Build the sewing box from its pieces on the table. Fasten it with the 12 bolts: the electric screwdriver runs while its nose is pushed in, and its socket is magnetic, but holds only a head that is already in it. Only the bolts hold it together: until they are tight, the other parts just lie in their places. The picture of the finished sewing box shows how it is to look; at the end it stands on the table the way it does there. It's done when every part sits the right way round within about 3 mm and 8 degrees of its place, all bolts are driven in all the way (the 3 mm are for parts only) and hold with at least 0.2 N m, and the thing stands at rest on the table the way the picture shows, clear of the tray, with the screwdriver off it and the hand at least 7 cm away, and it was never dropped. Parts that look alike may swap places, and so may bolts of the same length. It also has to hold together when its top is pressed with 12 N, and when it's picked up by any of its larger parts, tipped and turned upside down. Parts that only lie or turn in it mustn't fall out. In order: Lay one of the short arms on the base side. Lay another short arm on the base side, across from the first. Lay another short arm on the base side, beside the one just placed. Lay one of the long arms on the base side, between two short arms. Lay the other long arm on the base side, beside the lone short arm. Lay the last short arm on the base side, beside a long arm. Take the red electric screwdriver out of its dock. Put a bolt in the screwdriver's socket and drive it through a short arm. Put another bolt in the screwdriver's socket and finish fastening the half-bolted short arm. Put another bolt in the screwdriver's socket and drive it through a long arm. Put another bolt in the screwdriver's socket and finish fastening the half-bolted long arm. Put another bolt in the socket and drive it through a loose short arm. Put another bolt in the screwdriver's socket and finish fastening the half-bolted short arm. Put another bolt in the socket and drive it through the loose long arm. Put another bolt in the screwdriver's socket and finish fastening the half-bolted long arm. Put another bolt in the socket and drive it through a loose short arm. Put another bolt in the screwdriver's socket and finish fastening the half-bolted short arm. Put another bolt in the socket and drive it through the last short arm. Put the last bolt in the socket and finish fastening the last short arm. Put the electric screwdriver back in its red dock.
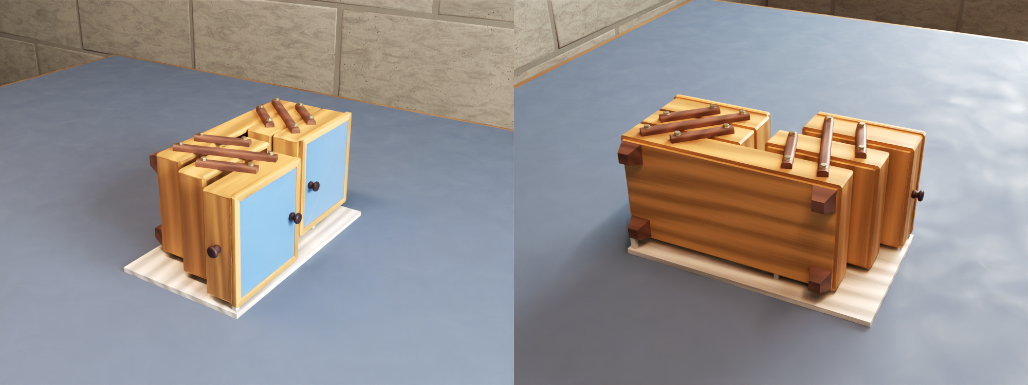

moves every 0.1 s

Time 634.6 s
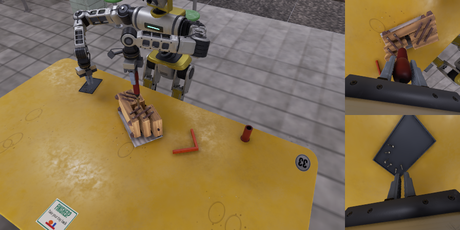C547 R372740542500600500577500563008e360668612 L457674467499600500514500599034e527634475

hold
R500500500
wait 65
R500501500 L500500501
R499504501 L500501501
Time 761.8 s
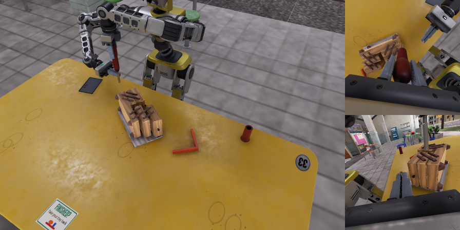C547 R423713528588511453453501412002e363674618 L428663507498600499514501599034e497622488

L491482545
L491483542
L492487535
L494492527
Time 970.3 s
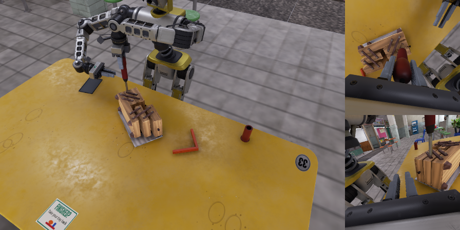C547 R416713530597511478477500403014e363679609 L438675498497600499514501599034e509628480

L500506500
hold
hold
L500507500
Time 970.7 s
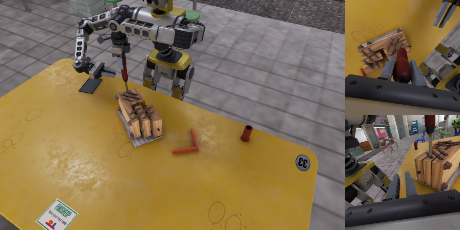C547 R416713530597511478477500403014e363679609 L438675498497600499514501599034e509628480

hold
hold
hold
hold
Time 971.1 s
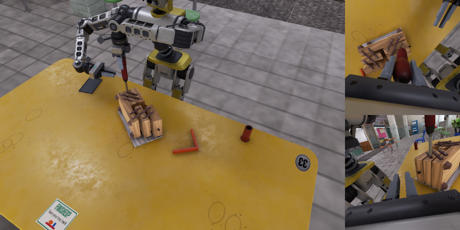C547 R416713530597511478477500403014e363679609 L438675498497600499514501599034e509628480

hold
hold
L499506500
hold
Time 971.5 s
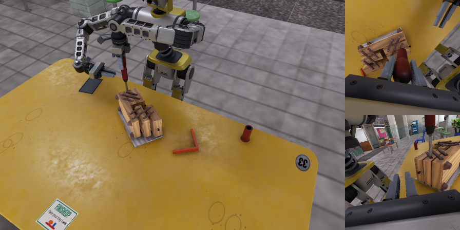C547 R416713530597511478477500403014e363679609 L438676498497600499514501599034e509628480

L500507500
hold
hold
hold
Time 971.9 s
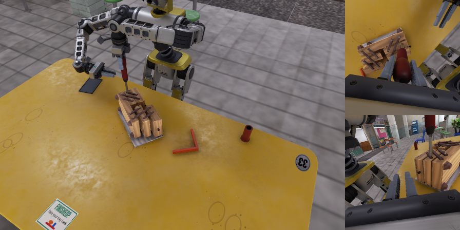C547 R416713530597511478477500403014e363679609 L438676498497600499514501599034e509628480

L499507500
hold
hold
L500507499
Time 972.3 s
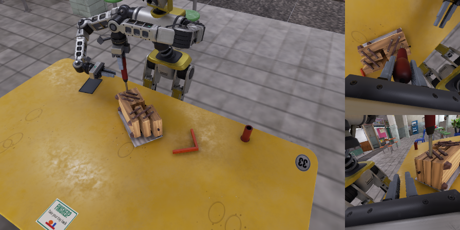C547 R416713530597511478477500403014e363679609 L438676498497600499514501599034e509628480

hold
hold
hold
L500507500
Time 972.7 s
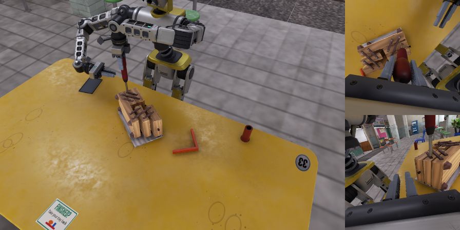C547 R416713530597511478477500403014e363679609 L438676498497600499514501599034e509628480

hold
L500507500
hold
L500507500
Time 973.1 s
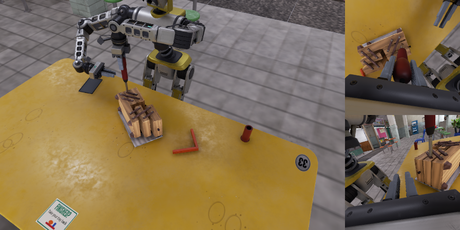C547 R416713530597511478477500403014e363679609 L438676498497600499514501599034e509628480

hold
L500507499
hold
hold
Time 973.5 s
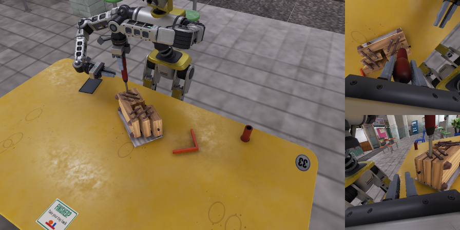C547 R416713530597511478477500403014e363679609 L438676498497600499514501599034e509628480

hold
hold
hold
hold
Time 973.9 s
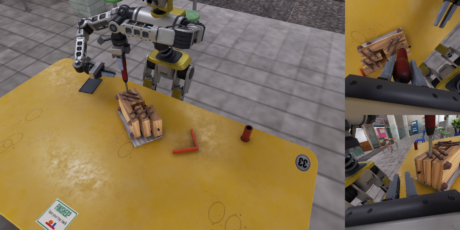C547 R416713530597511478477500403014e363679609 L438676498497600499514501599034e509628480

hold
hold
hold
L500506500
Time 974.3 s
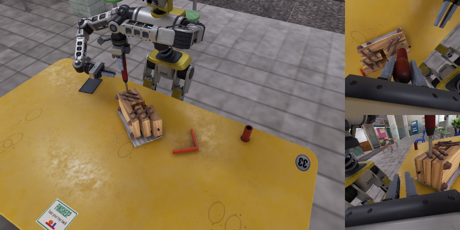C547 R416713530597511478477500403014e363679609 L438676498497600499514501599034e509628480

hold
hold
hold
hold
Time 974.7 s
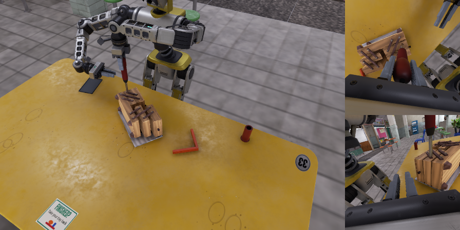C547 R416713530597511478477500403014e363679609 L438677498497600499514501599034e509628480

hold
hold
hold
hold
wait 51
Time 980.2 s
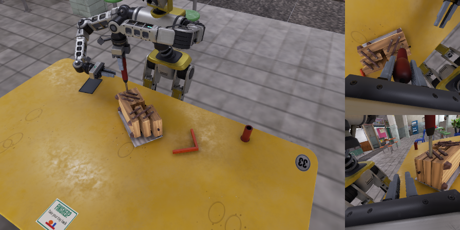C547 R416713530597511478477500403014e363679609 L438677498497600499514501599034e509628480

hold
hold
hold
hold
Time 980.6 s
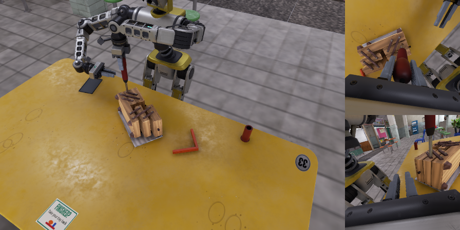C547 R416713530597511478477500403014e363679609 L438677498497600499514501599034e509628480

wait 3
L500505500
L500503500
L500501500
L499498500
L499495500
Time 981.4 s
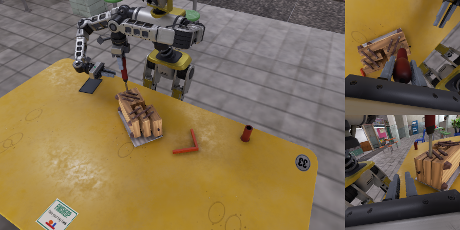C547 R416713530597511478477500403014e363679609 L438676498497600499514501599034e509628480

L500491500
L501483502
L503478503
L504474504
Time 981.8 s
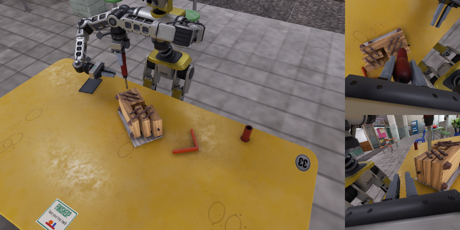C547 R416713530597511478477500403014e363679609 L439669499497600499514501599034e509625481

L504474505
L502479505
L501486504
hold
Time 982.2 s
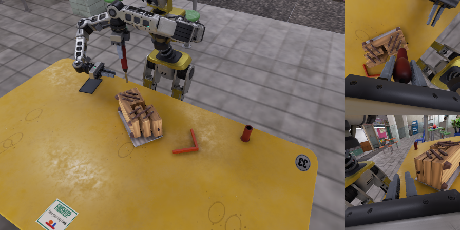C547 R416713530597511478477500403014e363679609 L440661500497600499514501599034e510621483

L500497501
hold
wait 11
B492500500
B479500500
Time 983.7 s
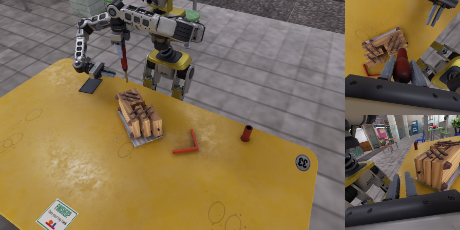C547 R416713531597511478477501403014e363679610 L440661501497600500514501599034e510621484

B466500501
L503497503 B463500501
B472500501
B488500500
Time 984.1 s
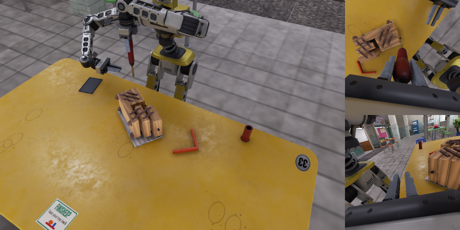C547 R424713544597511478478500403014e370679622 L447660514497600499514501599034e517621496

L498501497
hold
hold
hold
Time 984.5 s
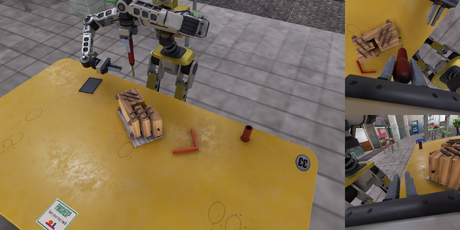C547 R423713543597511478478500403014e370679622 L447661513497600499514501599034e517621496

hold
hold
hold
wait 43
L501499500
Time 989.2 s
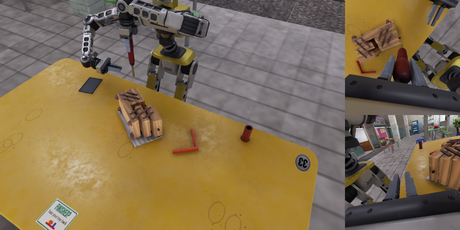C547 R423713543597511478478500403014e370679622 L447661513497600499514501599034e517621497

L506499498
L513500495
L523501488
L533502482
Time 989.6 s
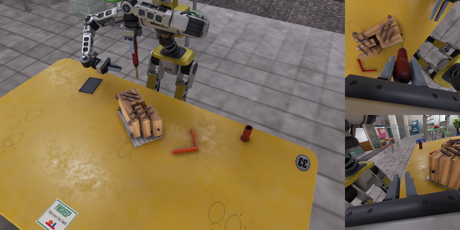C547 R423713543597511478478500403014e370679622 L454661510497600499514501599034e522622495

L542504480
L546505481
L548504480
L548503479
